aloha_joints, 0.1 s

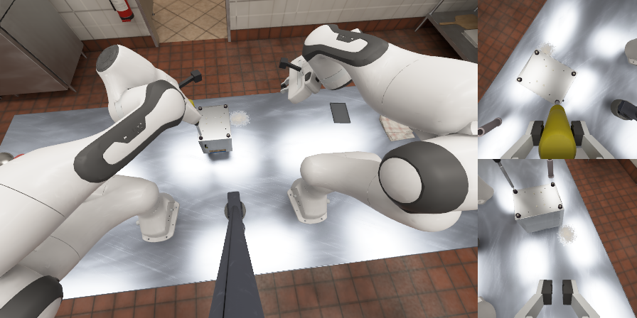R joints -3 -35 5 157 52 57 77, 429 -250 331, 16 63 -76, 97 -25 0, 12. L joints 14 -53 22 161 41 50 -49, 337 119 378, 24 -41 -88, -86 -50 0, 32. Camera -102 -6 889, 39 -4 -92, -11 -99 0
[0.248, -0.922, 0.383, 2.807, 0.708, 0.881, -0.860, 0.40, -0.044, -0.603, 0.091, 2.747, 0.916, 0.987, 1.340, 0.15]

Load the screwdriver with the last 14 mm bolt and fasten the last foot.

[0.250, -0.926, 0.381, 2.816, 0.708, 0.879, -0.863, 0.00, -0.044, -0.603, 0.091, 2.747, 0.916, 0.987, 1.340, 0.15]
